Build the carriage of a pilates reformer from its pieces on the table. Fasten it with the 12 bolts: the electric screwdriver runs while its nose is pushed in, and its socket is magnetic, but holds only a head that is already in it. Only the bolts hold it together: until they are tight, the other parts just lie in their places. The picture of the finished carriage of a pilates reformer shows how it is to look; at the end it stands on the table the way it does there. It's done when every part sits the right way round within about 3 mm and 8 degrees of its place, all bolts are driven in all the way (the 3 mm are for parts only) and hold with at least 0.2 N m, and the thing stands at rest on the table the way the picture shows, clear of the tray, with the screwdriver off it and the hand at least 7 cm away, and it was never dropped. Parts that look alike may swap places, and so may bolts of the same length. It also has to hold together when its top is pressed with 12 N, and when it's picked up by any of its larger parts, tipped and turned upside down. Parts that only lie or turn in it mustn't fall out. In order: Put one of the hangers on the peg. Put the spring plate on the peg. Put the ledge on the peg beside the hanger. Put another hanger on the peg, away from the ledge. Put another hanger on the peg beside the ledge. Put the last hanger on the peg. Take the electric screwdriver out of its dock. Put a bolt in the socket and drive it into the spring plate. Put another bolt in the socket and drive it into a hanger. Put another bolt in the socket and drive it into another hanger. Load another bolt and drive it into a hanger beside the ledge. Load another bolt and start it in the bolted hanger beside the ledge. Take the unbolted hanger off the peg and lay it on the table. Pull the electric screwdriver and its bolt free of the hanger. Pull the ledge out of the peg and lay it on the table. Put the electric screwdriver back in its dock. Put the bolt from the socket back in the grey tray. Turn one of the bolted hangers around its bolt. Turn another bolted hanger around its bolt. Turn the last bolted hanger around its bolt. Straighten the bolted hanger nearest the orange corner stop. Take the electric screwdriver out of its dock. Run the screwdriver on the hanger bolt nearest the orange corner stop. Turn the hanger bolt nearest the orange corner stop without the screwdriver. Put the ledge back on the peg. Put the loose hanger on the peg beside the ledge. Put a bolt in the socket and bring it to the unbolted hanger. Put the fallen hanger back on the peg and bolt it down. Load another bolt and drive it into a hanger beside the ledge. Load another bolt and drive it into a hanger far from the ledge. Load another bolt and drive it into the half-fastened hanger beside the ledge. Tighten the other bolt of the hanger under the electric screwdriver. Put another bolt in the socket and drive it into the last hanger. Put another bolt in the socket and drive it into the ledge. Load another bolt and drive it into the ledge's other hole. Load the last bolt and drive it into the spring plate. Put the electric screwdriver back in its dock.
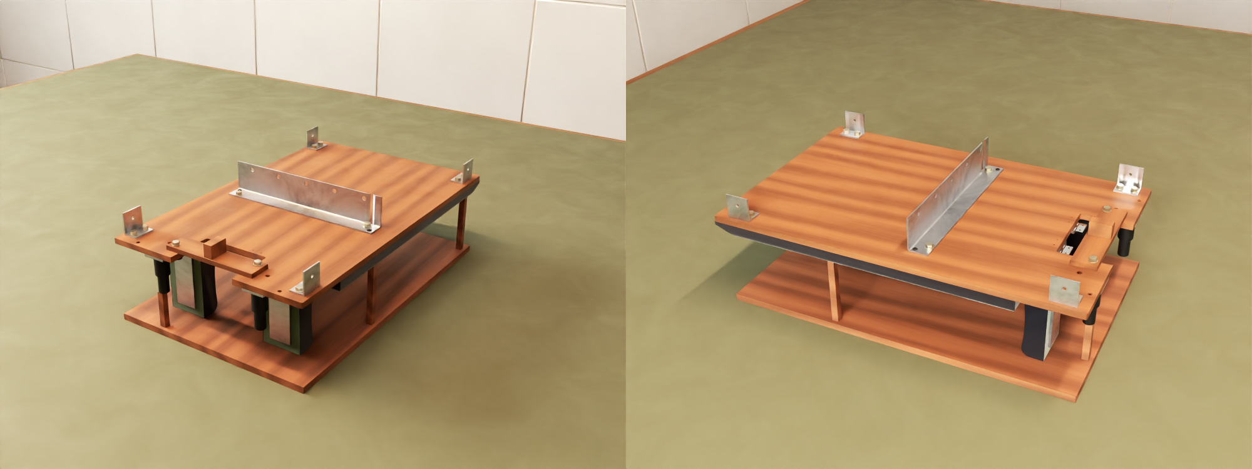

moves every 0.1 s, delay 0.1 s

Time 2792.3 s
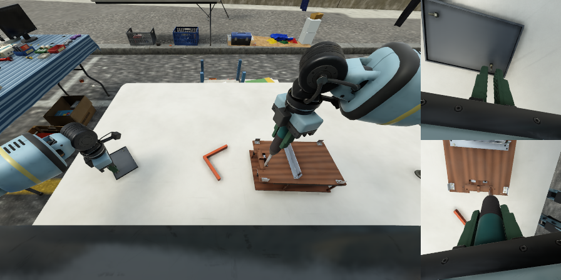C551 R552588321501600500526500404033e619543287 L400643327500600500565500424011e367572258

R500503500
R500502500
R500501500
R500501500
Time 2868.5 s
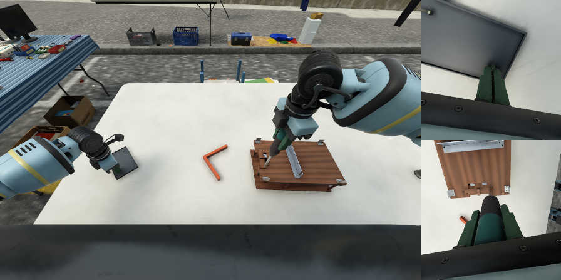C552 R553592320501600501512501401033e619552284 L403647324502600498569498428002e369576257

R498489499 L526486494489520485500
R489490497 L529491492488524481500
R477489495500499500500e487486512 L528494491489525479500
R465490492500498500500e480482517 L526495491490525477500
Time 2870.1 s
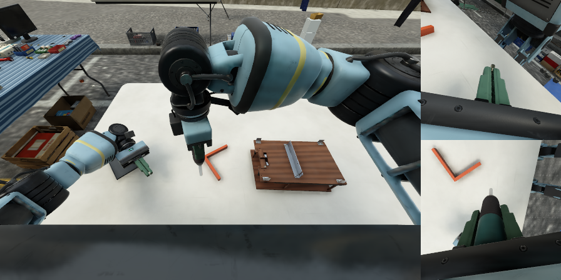C552 R487580303500600500526500403033e563537305 L450631311570519431430497429002e400592279

R489505496 L550491490
R497505499 L550492490e508506498
R500503500 L550493490
L543495489
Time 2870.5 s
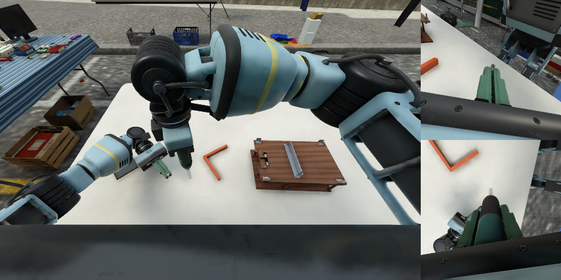C552 R484582302500600501526501404033e560538305 L471627307570515430429501429002e404595278

L535499488
L523500489
L513501491
L505501495
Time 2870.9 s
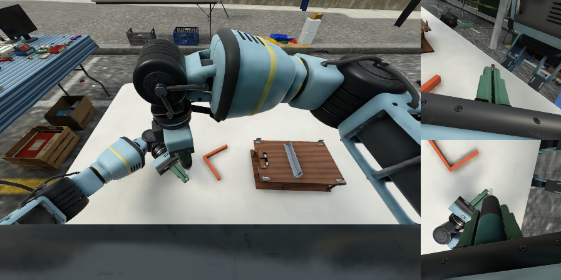C552 R484583302500600500526500404033e560538305 L482627303570515430430500429002e406598277

L502501498
L501501499
L501500499
hold
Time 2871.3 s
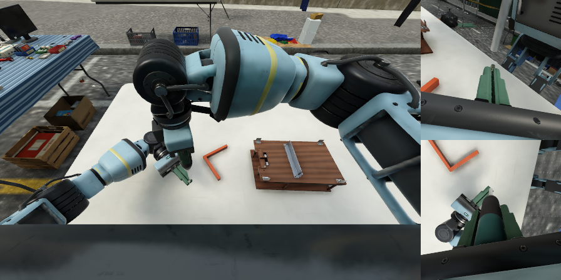C552 R484583302500600501526500404033e560538305 L483628302570515431430500429002e406599276

hold
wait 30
R499500500
R497501500
R496505499
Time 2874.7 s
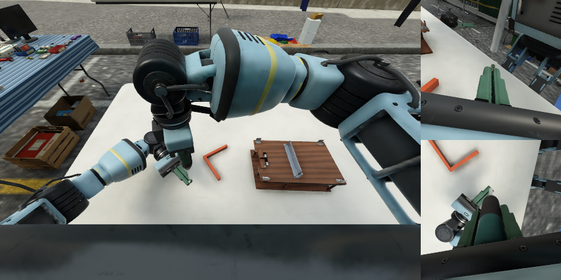C552 R484583302500600501526500404033e560539305 L483628302570515431430500429002e406599276

R497509499
R498509499
R499506499
R500503500
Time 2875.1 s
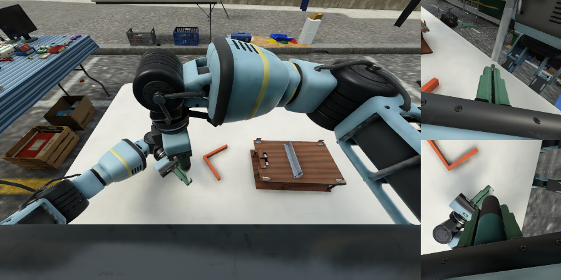C552 R483587302500600501526500404033e559541306 L483628302570515431430500429002e406599276

R500502500
R500501500
R500501500
R500502500
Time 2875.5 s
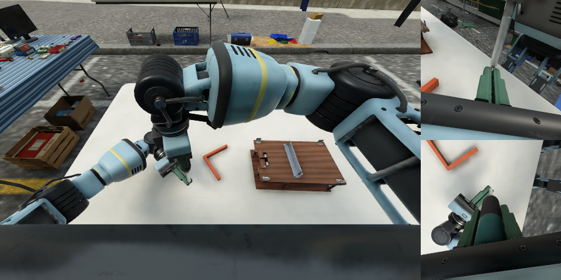C552 R483588302500600501526500404033e559541306 L483628302570515431430500429002e406599276

R500504500
R500506499 L500499500
R500508500
R500508500
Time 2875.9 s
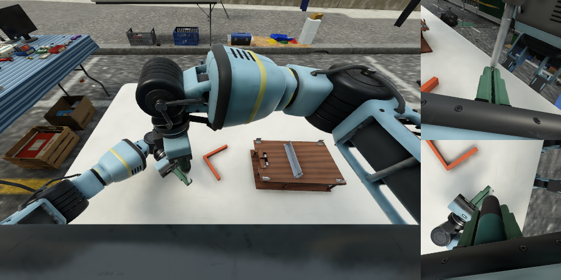C552 R483590302500600500526500404033e559542306 L483628302570516431430500429003e406599276

L500497500500500499505
L501497500499500498500
L501497500497500496500
L501498499495500495500
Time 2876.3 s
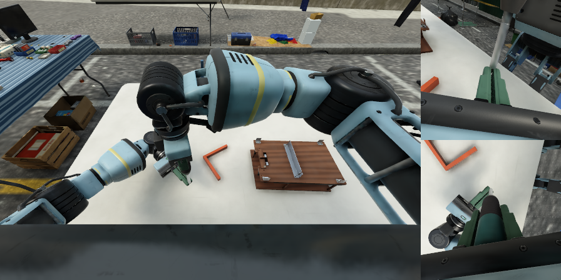C552 R483591302501600500527500404033e559543306 L483628302570514430430501429003e406599276

R500504500 L501498499494500494500
R500503501 L501498499494500493500
R500503500 L502497499494500493500
R500500500 L501497499495500495500
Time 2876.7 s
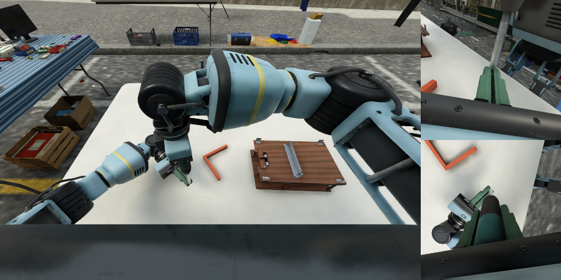C552 R483591302500600500527500404033e559543306 L483628302571504430429501429003e410601276

R500498500
R501497500
hold
hold
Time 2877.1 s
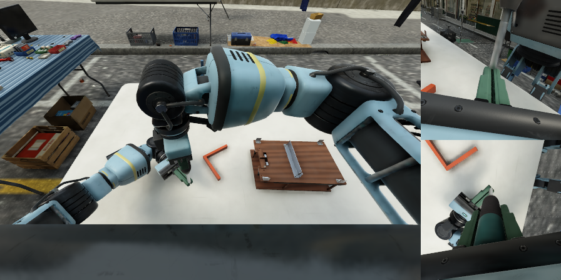C552 R483590302500600501527501404033e559542306 L483628302571500430430501429002e411602276

hold
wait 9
L500500500500500499514
L500500500500500499507
hold
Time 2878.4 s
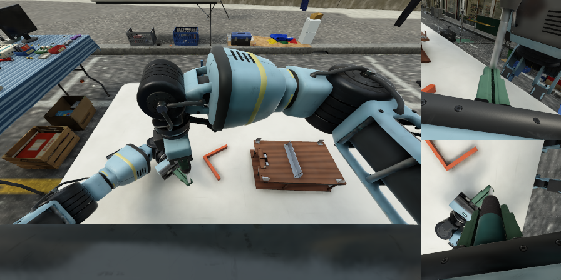C552 R483590302501600501526501404033e559542306 L483628302571500430430501429012e411602276

hold
R500498500 L500499501
R500494500 L497499504
R502488501 L491500509500500501503
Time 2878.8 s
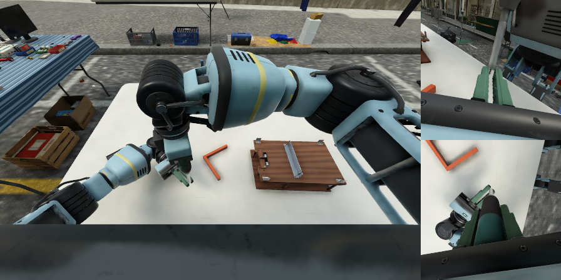C552 R483589302500600501527500404033e559542306 L483628302571500430430501429008e411601276

R508481504 L483501514502500502500
R517479509 L475502519505500505500
R531485517 L467504522509500509500
R541493522 L461506524513500512500
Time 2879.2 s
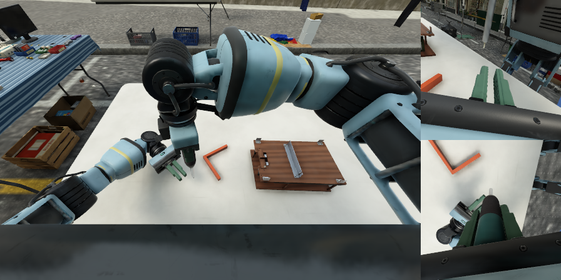C552 R493582308500600501526501404033e566538306 L470629311571513430430502429011e409596280

R547499524 L458507524515500515500e479475511
R548501525 L457508524517500517500
R548501525 L456508524519501518500
R547500525 L457508524520501518500
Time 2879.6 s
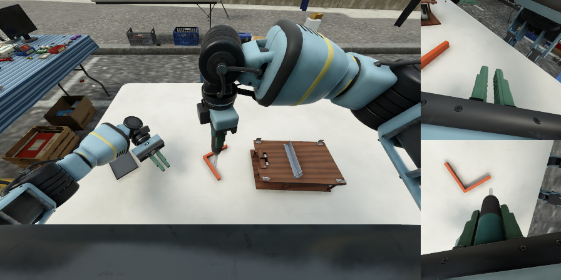C552 R510582317500600501526500404033e585540303 L454632320564543437429502430011e400586283

R547499525 L457507524521501519500
R546499525 L457507524521501520500
R546500524e531499486 L456506524520501519500
R546501524 L456506525520501519500
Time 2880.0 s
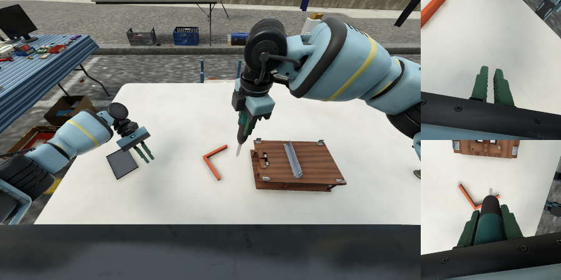C552 R531583328500600500527500404033e600541297 L435635331546576454427503431011e391578283

R546501525 L455505526520501519500
R543503524 L454505525520501519500
R535506520 L454504526519500518500e483486494
R525508514 L454503527517500517500
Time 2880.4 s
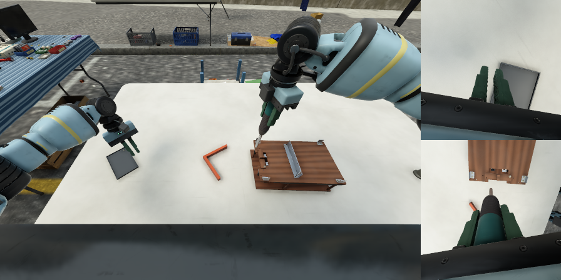C552 R549585338500600500526500404033e609542292 L416637342522595479426502433011e384572280

R513508507500500499500 L453504526516501516500
R505505503 L456506524514501514500
R500504500 L466514518509500510500
R500502500 L479518512505500505500
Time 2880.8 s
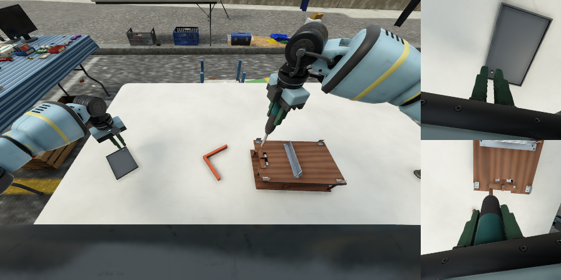C552 R552587339501600500527500404033e611544291 L398640352502600498425500434011e382570279

L492516505
L498510501501500501500
L500505500
L501503500
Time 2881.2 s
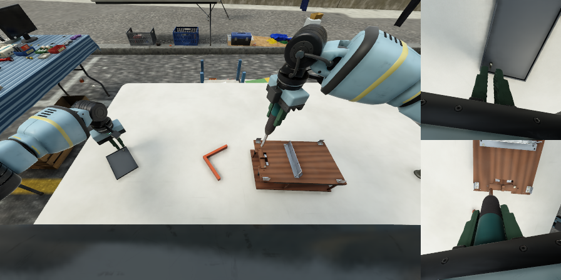C552 R552588339501600500526500404033e611544291 L395645353500600500425500434011e383572279

hold
hold
L500500500
hold
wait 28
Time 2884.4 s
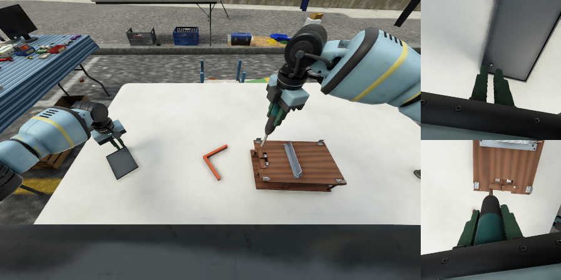C552 R552588339501600500526500404033e611544291 L396645353500600500425500434011e384572279

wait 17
R499500499
R498501499
R497503499
R497504500
R499504500
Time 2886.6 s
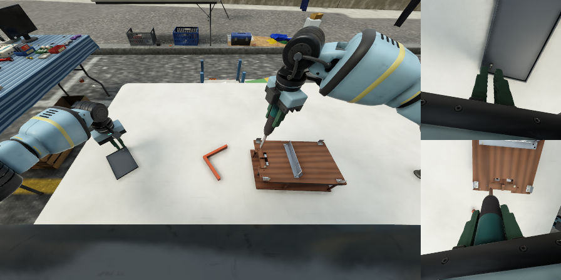C552 R551589339501600500527500404033e610544291 L396645354500600500425500434011e384572279

R500504500
R500504500
R500503500
R500502500
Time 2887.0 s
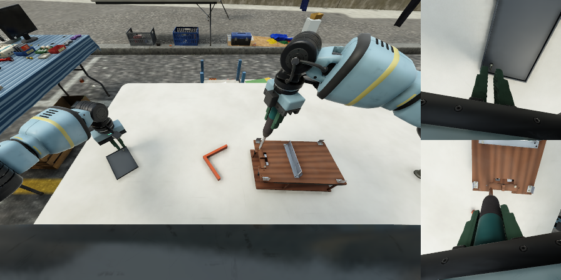C552 R551591339501600500526500404033e610545291 L396645354500600500425500434011e384572279

R500502500
R500502500
R500501500
R500501500
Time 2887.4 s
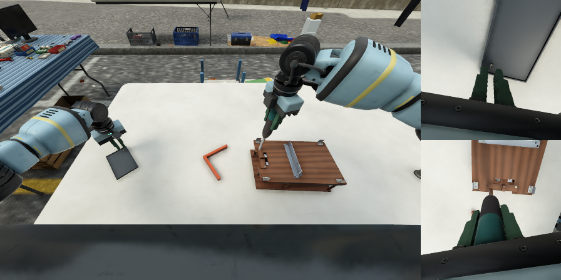C552 R551593339501600500526500404033e610546291 L396645354500600500425500434011e384572279

R500501500
R500501500
R500501500
R500501499
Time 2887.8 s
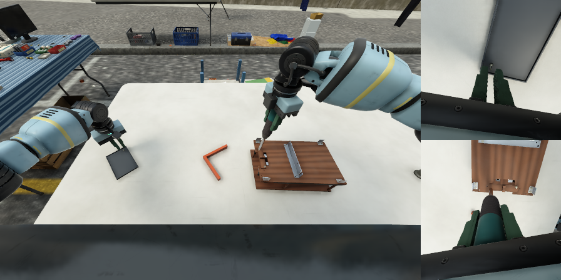C552 R551594339501600500526500404033e610546291 L396645353500600500425500434011e384572279

R500501499
R500501500
R500502500
hold
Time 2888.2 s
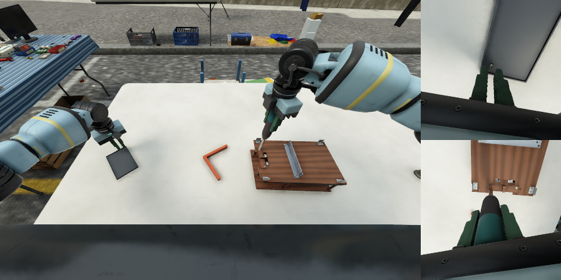C552 R551595339501600500526500404033e611547291 L396645354500600500425500434011e384572279

R500501500
R500499500
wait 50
R500500500
R500503500
R500507500
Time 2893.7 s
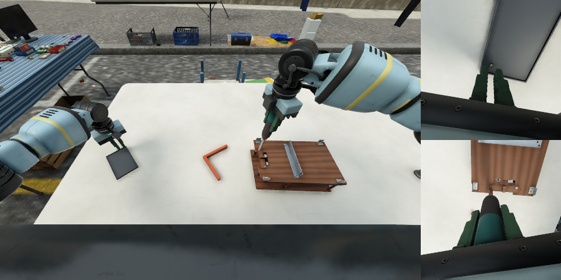C552 R552595339501600500526500404033e611547291 L396645353500600500425500434011e384572279

R500508500
R500506500
R500505500
R500505500500501500500
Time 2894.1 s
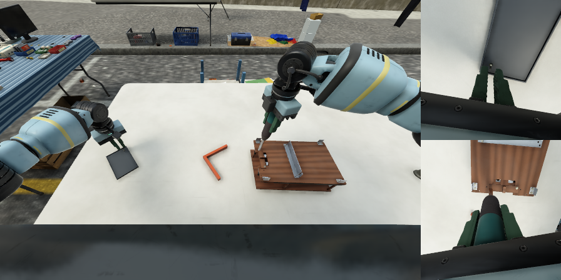C552 R552596340501600500526500404033e610548292 L396645354500600500425500434011e384572280

R500505500
R500505500
hold
R500505500
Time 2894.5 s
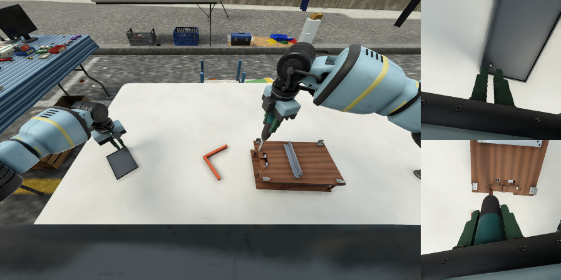C552 R552596340501600500526500403033e610548292 L396645354500600500425500434011e384572280

hold
hold
R500504500500501501500
hold
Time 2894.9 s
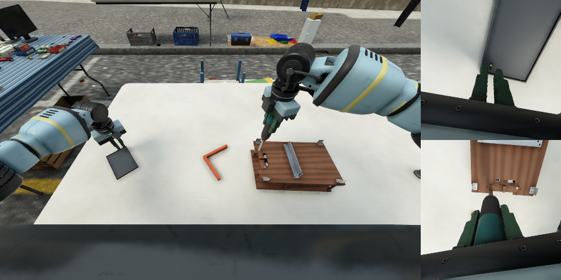C552 R551597340501600500526500403033e610548291 L396645354500600500425500434011e384572280

hold
R500504500
hold
R500503500500501500500
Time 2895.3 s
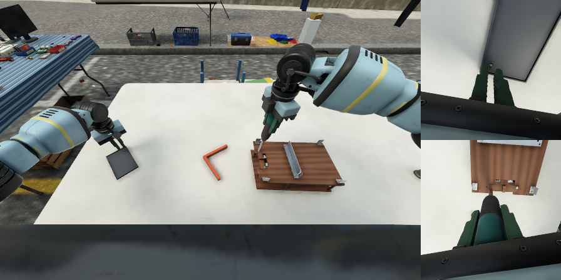C552 R552597340501600500525500403033e611548291 L396645354500600500425500434011e384572280

R500499500
R500494500
R500494500
R500495500
